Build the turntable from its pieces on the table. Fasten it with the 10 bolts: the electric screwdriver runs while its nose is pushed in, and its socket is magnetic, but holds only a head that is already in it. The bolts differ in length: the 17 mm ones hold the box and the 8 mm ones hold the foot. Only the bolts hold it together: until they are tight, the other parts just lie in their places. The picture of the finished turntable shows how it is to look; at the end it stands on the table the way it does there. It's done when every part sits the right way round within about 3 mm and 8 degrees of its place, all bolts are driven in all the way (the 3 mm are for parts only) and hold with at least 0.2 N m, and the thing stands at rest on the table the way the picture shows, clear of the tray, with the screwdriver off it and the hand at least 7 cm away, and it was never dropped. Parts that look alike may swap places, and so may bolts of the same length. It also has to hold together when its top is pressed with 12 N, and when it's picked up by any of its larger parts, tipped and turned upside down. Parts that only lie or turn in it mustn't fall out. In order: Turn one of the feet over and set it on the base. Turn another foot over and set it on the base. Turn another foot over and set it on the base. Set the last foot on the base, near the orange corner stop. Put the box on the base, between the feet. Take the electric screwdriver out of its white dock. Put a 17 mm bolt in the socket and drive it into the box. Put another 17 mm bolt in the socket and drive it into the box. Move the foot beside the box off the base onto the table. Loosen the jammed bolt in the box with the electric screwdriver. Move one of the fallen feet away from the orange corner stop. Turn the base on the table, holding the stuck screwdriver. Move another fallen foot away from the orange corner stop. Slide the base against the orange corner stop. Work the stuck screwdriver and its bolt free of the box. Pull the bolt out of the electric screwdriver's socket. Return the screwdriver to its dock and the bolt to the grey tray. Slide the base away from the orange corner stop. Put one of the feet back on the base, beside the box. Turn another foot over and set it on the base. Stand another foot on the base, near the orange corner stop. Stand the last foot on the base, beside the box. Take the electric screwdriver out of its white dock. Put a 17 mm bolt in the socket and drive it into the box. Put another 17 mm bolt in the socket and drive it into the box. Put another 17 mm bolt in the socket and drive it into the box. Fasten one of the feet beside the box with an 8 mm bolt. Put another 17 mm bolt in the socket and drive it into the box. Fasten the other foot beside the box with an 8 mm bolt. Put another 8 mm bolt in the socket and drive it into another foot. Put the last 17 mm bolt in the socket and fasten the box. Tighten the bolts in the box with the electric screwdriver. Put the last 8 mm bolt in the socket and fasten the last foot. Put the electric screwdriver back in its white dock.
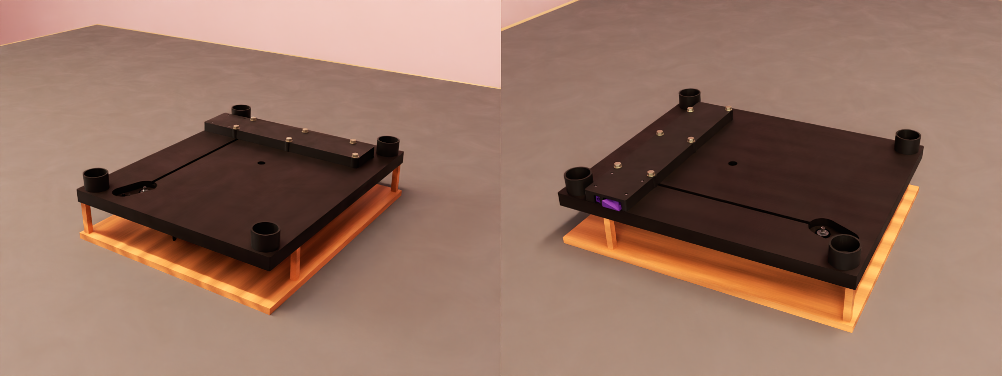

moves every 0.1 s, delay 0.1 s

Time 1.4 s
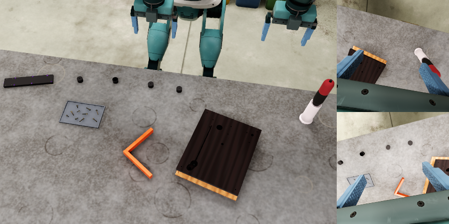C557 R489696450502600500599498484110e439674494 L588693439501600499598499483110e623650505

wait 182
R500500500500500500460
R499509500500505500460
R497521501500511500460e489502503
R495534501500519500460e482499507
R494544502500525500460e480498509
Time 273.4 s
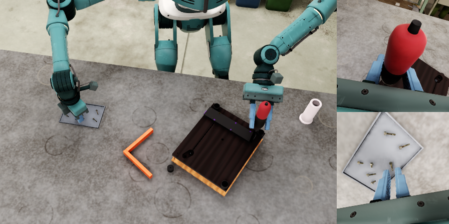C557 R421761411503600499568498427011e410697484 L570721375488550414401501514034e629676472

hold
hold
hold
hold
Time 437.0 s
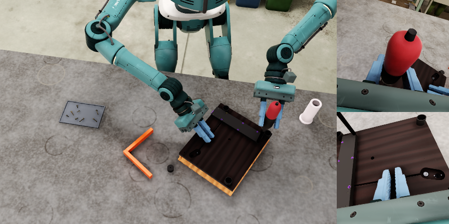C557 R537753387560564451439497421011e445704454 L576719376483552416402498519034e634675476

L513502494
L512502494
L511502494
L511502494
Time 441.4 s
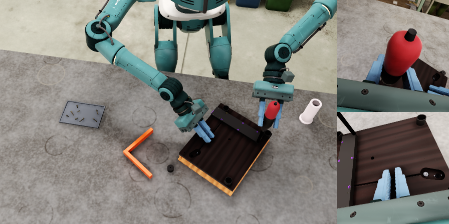C557 R537753386560564451439497421011e445704454 L576719376484552416402500518034e634675476

hold
hold
hold
hold
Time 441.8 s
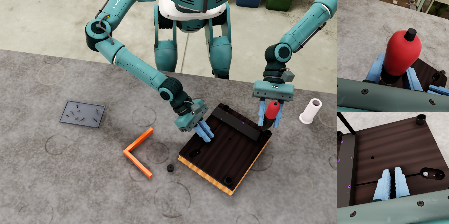C557 R537753386560564451439497421011e445704454 L576719376485552416402500518034e634675476

hold
hold
hold
hold
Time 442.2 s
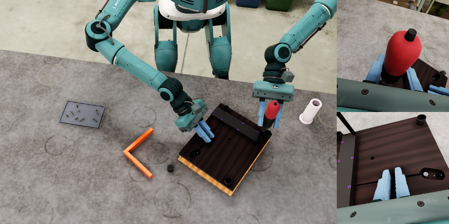C557 R537753386560564451439497421011e445704454 L576719376485552416402500518034e634675476

L506502495
L506502495501499500500
L505502495
L505501496
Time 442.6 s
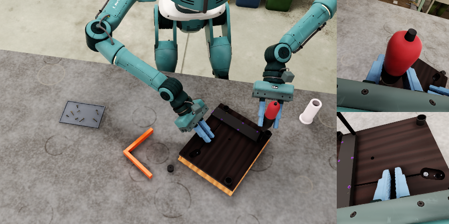C557 R537753386560564451439497421011e445704454 L576719376485552416402500518034e633675476

L504501496501499500500
hold
L504501495501499500500
hold
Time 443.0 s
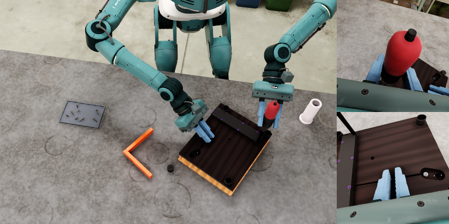C557 R537753386560564451439497421011e445704454 L576719376485552416402501518034e633675475

L504501496501499500500
hold
hold
hold
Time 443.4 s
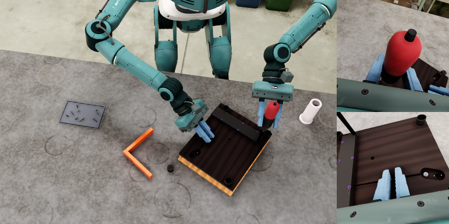C557 R537753386560564451439497421011e445704454 L576719376485552416402501518034e633675475

hold
hold
hold
hold
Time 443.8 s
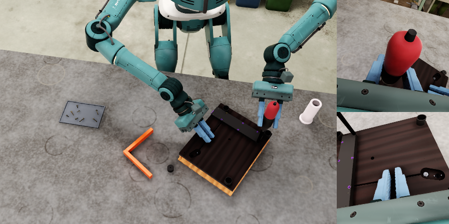C557 R537753386560564451439497421011e445704454 L576719376485552416402501518034e633675475

hold
hold
hold
hold
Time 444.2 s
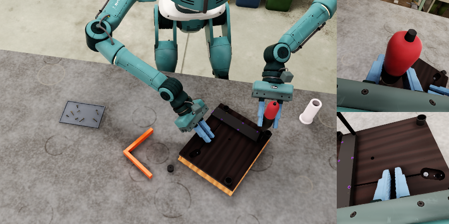C557 R537753386560564451439497421011e445704454 L576719376485553416402501518034e633675475

hold
hold
hold
L504501495
